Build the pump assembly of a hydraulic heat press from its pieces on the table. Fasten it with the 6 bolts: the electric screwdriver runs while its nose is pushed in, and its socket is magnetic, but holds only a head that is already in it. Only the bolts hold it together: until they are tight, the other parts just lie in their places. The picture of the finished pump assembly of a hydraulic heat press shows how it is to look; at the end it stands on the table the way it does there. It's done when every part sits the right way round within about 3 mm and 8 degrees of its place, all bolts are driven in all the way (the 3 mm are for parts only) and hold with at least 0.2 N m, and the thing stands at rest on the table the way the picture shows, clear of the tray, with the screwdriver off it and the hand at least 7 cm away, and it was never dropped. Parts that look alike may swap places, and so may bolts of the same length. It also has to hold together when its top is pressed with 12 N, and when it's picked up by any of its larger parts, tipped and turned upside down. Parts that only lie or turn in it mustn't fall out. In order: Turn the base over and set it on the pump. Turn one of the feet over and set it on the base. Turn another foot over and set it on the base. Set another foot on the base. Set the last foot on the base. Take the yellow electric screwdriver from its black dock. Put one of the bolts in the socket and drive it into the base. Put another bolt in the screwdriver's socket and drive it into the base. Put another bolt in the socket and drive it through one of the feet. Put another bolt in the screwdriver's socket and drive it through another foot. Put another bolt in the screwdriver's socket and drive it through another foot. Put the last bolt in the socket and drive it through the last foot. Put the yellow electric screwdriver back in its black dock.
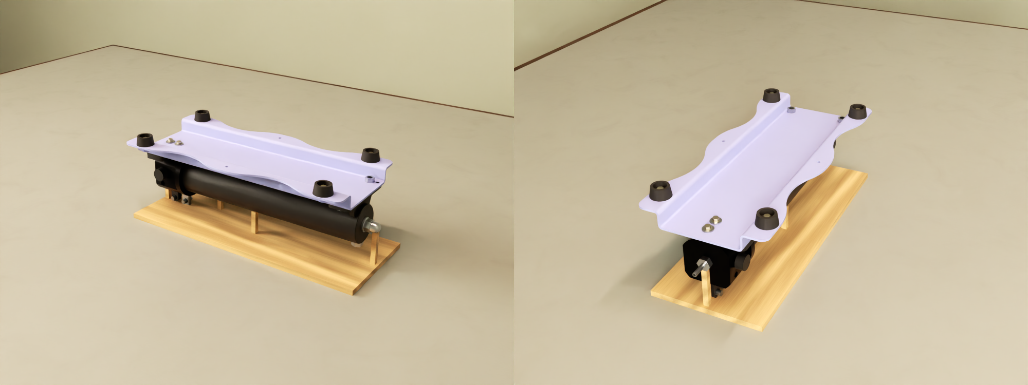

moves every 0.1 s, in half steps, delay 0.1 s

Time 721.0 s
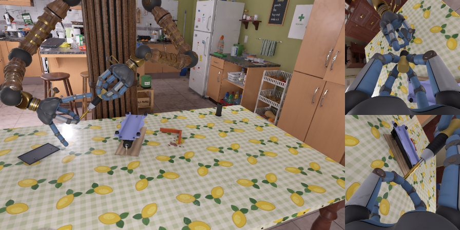C525 R397615479583549527537490408000t500492662i635500667m500508662r364500666e294559553 L424585492436567462447498585024t500527677i522499678m500483677r480499677e534556599

Rm501498499 L500496504515482510500t497465476e488508501
L505492504506492505500t497465476
L510490507t497465476
R501498503 L512488508t497465476
Rm499498499 L512488508t497465476
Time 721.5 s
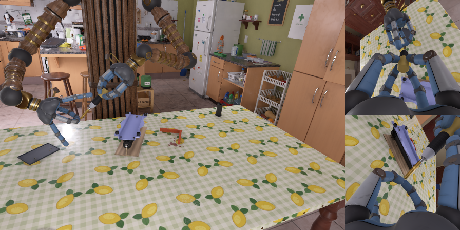C525 R397615479583549527537490408000t500492662i635500667m501508662r364500666e294559552 L425584493437567462439487578024t500527677i522499678m500484677r480499677e532558600

L514490507t497465476
Rm499499499 L511494505t497465476r537510473
Lt497465476
Lt497465476
Lt497465476r536510474
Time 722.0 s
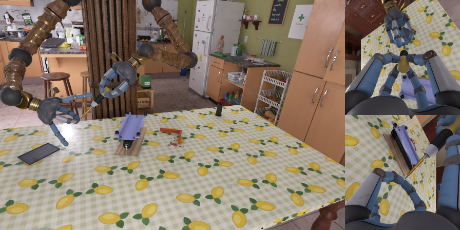C525 R397615479583549527537490408000t500492662i635500667m500507662r364500666e294559552 L427582493437567462439487578024t500527677i522499678m500484677r480499678e533557602

Lt497465476
Lt497465476
Lt497465476r537510473
Lt497465476
Lt497465476
Lt497465476r536510474
R499498502 L505496504t497465476
R494494499 L512492508t497465476
R482492496 L520488514501500498500t497465476
R466490488495498502500 L528482529504500491500t497465476
R460492483488494505500e483476481 L530480543508500484500t497465476
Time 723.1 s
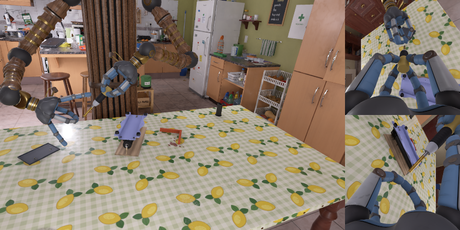C525 R395614478583549527537490408000t500492662i635500667m500507662r364500666e294559552 L429581495437568462439487578024t500527677i522499678m500484677r480499678e534557603

R462502486480490510500 L527480555513500477500t497465476
R472514493473486514500i501500499 L521482561517500470500t497465476
R479516498472484517500t500498500i504500497m500503500r497500498 L519480562518502467500t497465476e525444443
R482516500472482517500t500494501i508500493m500507501r492500494 L518480560518502467500t497465476m500523486
R480518499472482516500t500492501i510500492m500509501r491500492 L519480558518500467500t497465476r537510473
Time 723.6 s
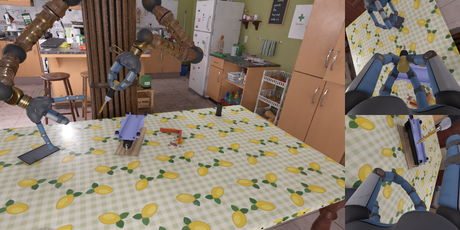C525 R385617475575562525548476415000t500492662i636500666m500508661r364500665e289554550 L436577509455585471437492577024t500527677i522499678m500484677r480499678e542547597

R480518499474482516500 L518482560518500467500t497465476e504442433
R480516499474480516500r497500497 L519482561518502467500t497465476
R482518500476480517500r495500496 L522484560518502467500t497465476
R482520500476480517500 L520488559518500467500t497465476e492438429
R482518500478478518500e488476479 L517500553517500470500t497465476e499420428
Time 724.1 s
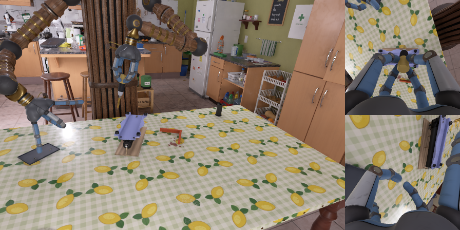C525 R379623473560578520567465434013t500484663i646500658m500516662r357500661e285549548 L442573526484598487436500577024t500527677i522499678m500483677r481499678e543533581

R481518498478476518500r499500499 L509522536511500481500t497465476e502430450
R481516498480476519500 L506538521507500490500t497465476r538510472e502456472
R483518498480476519500 L504532511t497465476
R483520498480476519500 L502518505t497465476
R482520500481476520500 L503510504t497465476
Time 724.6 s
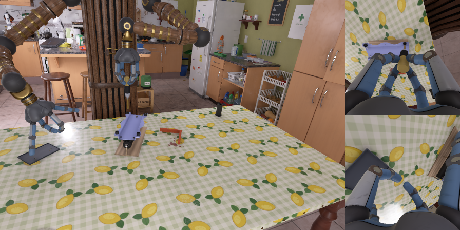C525 R373629472542590514585467459013t500484663i646500658m500516662r354500658e282543544 L445580534500600496436503576024t500527677i522499678m501484677r481499678e544519571

R480520499483474521500 L501506503t497465476r537510473
R480520499486474520500 Lt497465476
R483522498488474521500 Lt497465476
R482520496488474521500 Lt497465476r538510472
R483520498488474521500 Lt497465476
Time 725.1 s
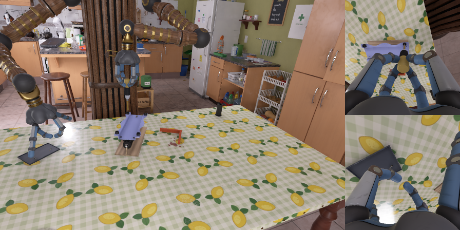C525 R367636471521597507597480487013t500484663i646500658m500516662r354500658e282538538 L445582534500600496436503577024t500527677i522499678m500484677r481499678e544521571

R483524498490474522500 Lt497465476
R485530499490476520500e519484465 Lt497465476m499523486r537510473
R487540500492480516500 Lt497465476
R489542499495488511500 Lt497465476
R495532502 Lt497465476
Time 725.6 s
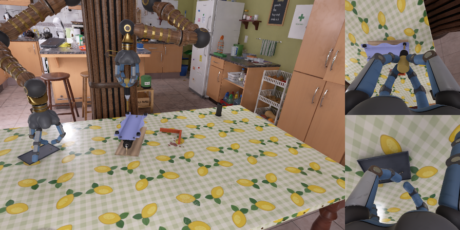C525 R361645469503600501599497511013t500484663i646500658m500516662r354500658e285534530 L445582534500600496436503577024t500527677i522499678m500484677r481499678e544520571

R501518503 Lt497465476
R503508504 Lt497465476
Lt497465476
Lt497465476
Lt497465476
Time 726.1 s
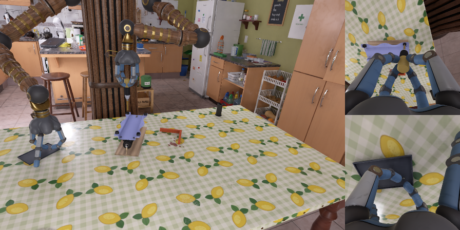C525 R361651469501600500599499513013t500484663i646500658m500516662r354500658e287536530 L445582534500600496436503577024t500527677i522499678m500484677r481499678e544520571

Lt497465475i463512472r538510472
Lt497465475
Lt497465476r537510473
Lt497465476
Lt497465476
Lt497465476
Lt497465476
Lt497465476
Lt497465476
Lt497465476
Lt497465476
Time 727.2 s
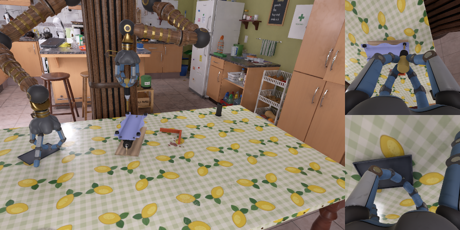C525 R361651469501600500599499513013t500484663i646500658m500516662r354500658e287536530 L445582534500600496436503577024t500527677i522499678m500484677r480499678e544520571

Lt497465476
Lt497465476
R501500503 L501500503t497465476
R501504503 L501504503t497465476
R501506503499498502500 L501504503t497465476
R499506502 L500504504t497465476
R500506500 L500504504t497465476
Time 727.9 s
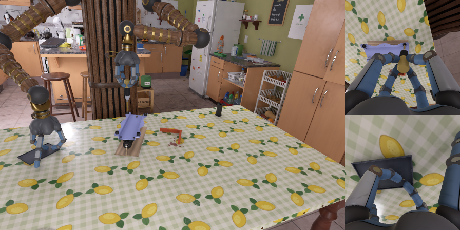C525 R361652469500600500599500514013t500484663i646500658m500516662r354500658e288537530 L445583534500600496436503577024t500527677i522499678m500484677r480499678e543521572

R500504500 L500504504t497465476
R499502502 Lt497465476
Lt497465476
Rm500500501 Lt497465476
Lt497465476
Rt500499501 Lt497465476
Lt497465476
Lt497465476
Lt497465476
Rm500501501 Lt497465476
Rt500499502 Lt497465476
Rm500501502 Lt497465476
Lt497465476
R501500503 L500500504t497465476
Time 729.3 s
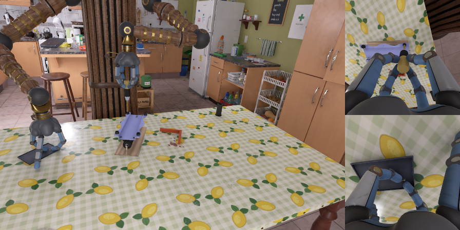C525 R361653469500600500599500514012t500484663i646500658m500516663r354500658e288537530 L445584534500600496436503577024t500527677i522499678m500484677r480499678e543522572

Rt500498501 L500502504t497465476
L501502503t497465476
L502504501t497465476
L502504501t497465476
Lt497465476
